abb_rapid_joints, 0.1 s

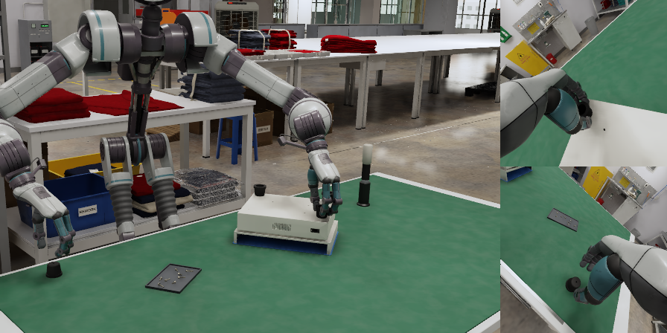R joints 50 58 -30 81 79 -55 -28, 741 -512 83, 0 0 -100, 87 50 0, 56, tips 21 19 153, 33 96 155, 9 96 154. L joints 76 37 -58 80 40 -64 39, 890 234 130, 0 0 -100, -100 0 0, 29, tips 22 -33 153, 34 -81 154, 9 -83 154. Torso joints 500. Base. Camera 2297 -789 715, -84 47 -26, 48 88 3
T_ROB_R: MoveAbsJ [49.7,58.2,-29.9,80.6,78.9,-55.4,-28.2], vmax, fine, tool0;
T_ROB_R: g_MoveTo 56.4;
T_ROB_R: Set_thumb [21.0,19.4,153.1];
T_ROB_R: Set_index [33.3,96.2,154.8];
T_ROB_R: Set_middle [8.9,96.1,154.2];
T_ROB_L: MoveAbsJ [75.9,37.4,-58.1,80.4,39.9,-63.7,39.0], vmax, fine, tool0;
T_ROB_L: g_MoveTo 28.9;
T_ROB_L: Set_thumb [21.6,-33.0,152.9];
T_ROB_L: Set_index [33.8,-81.4,154.4];
T_ROB_L: Set_middle [8.9,-83.3,154.5];
Set_torso [500.1];
Set_base [0.0,0.0,0.0];

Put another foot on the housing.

T_ROB_R: MoveAbsJ [49.7,58.2,-29.9,80.5,78.9,-55.5,-28.2], vmax, fine, tool0;
T_ROB_R: g_MoveTo 56.7;
T_ROB_R: Set_thumb [21.0,19.0,153.1];
T_ROB_R: Set_index [33.9,96.7,154.8];
T_ROB_L: MoveAbsJ [75.7,37.3,-58.1,80.2,39.7,-63.6,39.0], vmax, fine, tool0;
T_ROB_L: g_MoveTo 15.1;
T_ROB_L: Set_thumb [21.6,-32.0,152.9];
T_ROB_L: Set_index [33.8,-80.4,154.4];
T_ROB_L: Set_middle [8.9,-83.3,155.5];
Set_base [0.0,-0.1,0.0];
